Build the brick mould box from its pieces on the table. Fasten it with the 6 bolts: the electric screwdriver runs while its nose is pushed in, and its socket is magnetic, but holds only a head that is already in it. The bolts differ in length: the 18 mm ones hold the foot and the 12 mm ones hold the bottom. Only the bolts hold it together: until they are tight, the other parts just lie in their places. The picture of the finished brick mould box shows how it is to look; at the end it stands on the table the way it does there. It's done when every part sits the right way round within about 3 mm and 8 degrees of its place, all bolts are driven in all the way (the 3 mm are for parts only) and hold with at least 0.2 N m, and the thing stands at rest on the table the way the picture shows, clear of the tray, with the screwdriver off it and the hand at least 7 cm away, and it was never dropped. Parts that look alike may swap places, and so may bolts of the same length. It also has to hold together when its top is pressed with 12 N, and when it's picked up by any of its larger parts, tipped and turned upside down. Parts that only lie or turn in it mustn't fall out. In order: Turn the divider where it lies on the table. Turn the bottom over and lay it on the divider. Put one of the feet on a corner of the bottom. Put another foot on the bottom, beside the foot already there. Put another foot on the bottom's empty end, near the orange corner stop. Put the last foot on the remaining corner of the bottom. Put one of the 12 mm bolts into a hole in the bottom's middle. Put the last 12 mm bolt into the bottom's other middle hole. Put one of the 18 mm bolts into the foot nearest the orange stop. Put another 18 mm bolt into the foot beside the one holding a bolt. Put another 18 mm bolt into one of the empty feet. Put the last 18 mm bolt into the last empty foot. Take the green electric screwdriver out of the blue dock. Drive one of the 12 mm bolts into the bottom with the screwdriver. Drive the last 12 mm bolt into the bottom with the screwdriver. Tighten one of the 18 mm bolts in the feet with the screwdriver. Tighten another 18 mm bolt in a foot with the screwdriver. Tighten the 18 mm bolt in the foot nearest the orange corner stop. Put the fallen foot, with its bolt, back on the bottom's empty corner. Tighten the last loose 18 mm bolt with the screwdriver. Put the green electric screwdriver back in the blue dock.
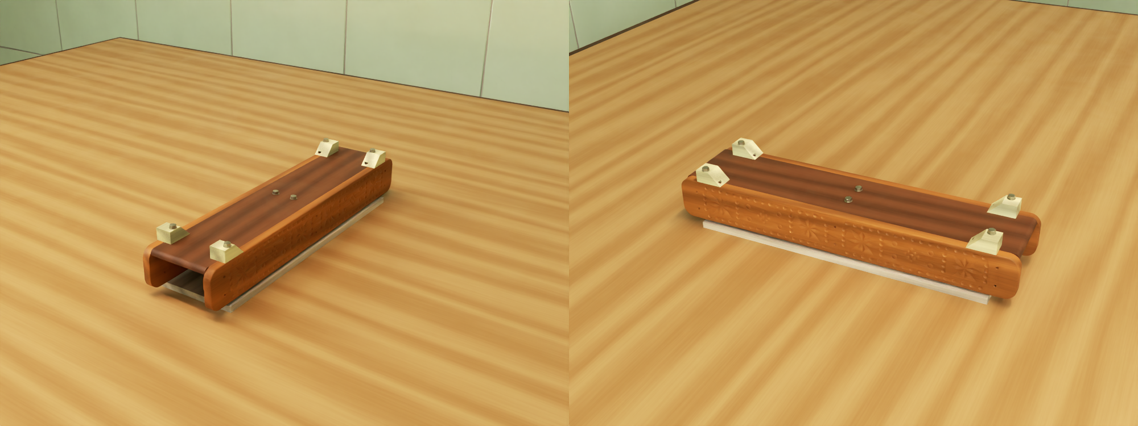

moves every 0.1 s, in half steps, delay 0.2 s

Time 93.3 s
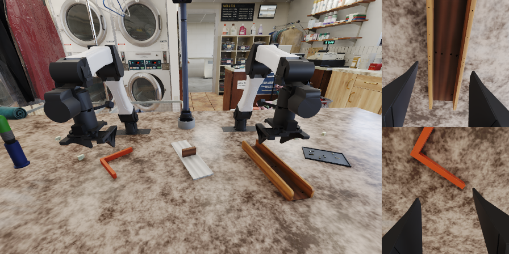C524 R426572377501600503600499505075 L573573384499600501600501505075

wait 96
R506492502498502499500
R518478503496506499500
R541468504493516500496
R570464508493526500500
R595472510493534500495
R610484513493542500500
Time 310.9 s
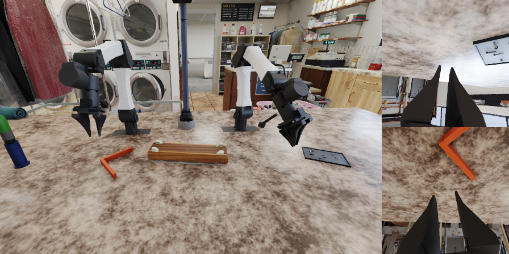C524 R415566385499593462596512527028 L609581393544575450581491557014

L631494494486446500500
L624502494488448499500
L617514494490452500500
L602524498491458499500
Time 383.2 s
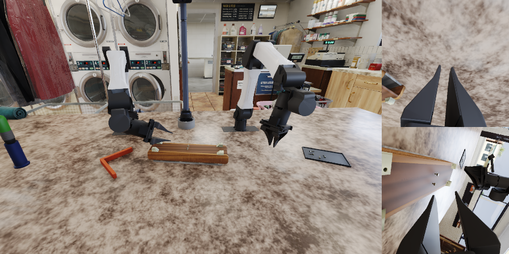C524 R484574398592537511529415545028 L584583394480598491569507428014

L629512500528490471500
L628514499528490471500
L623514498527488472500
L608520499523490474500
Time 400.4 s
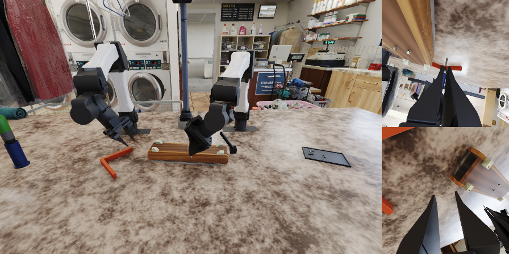C524 R444578392554584505562457566028 L497579380425563519482508402006

L390476535497528529500
L406482537499524526500
L423492534500520522500
L442500528501516516500
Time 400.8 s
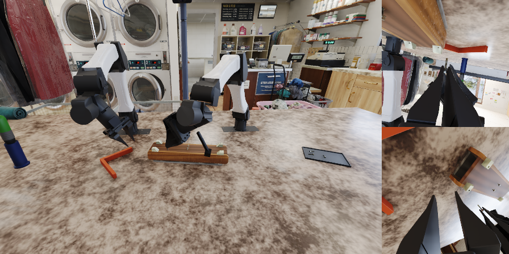C524 R444578392554584505562457566028 L475574387418548532463499407006

L458506522502512511500
L473514521504510508500
L482518519505508506500
L489520516
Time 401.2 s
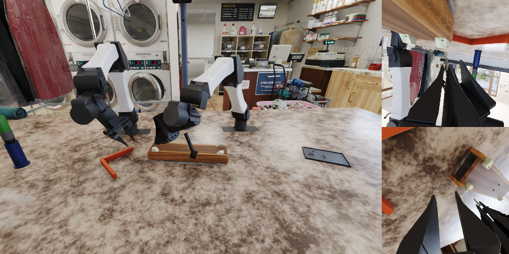C524 R444578392554584505562457566028 L467574391418542539456497410006

L491522513
L495520511
hold
hold
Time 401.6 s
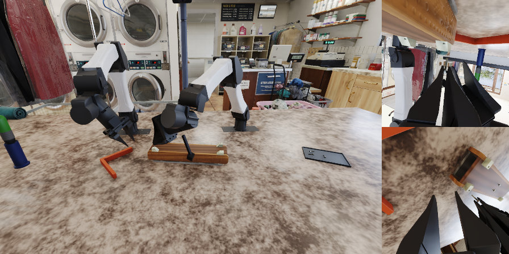C524 R444578392554584505562457566028 L466575392418540540454496411006

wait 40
L496512509504502501500
L494510513
L491512513505502503500
L492514511506502502500
L496516509
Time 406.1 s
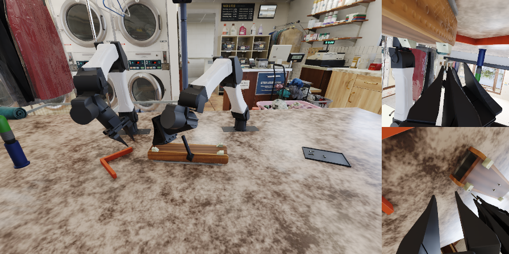C524 R444578392554584505562457566028 L465576393418540541454496411006

L497514508
L497518508
L496518509
L496520509
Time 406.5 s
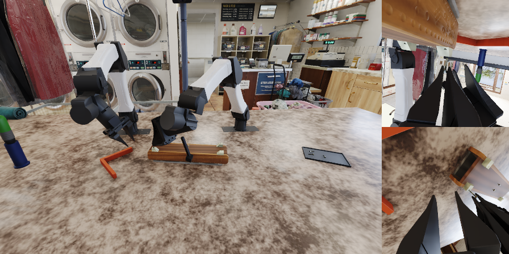C524 R444578392554584505562457566028 L465577393418539541454496411006

L497520508
L501512506503502500500
L506496502499502502500
hold
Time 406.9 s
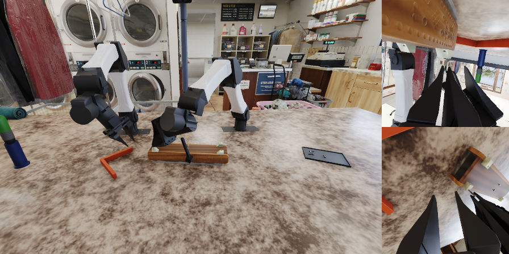C524 R444578392554584505562457566028 L465578393417539541454496411006

L501514506506502499500
L498526506507500497500
L498526506
hold
